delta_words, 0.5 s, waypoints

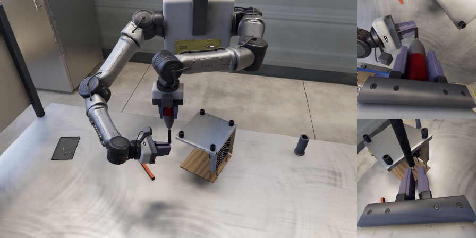R -50 740 721, 91 28 31, 32 0 -95, 10. L -35 580 730, 0 100 -1, 100 0 -5, 34. Base. Camera 960, 0 64 77, 100 1 0

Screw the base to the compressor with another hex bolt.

R left 5 down 5 near 2 tipaway 0 open 1 L up 1 close 34
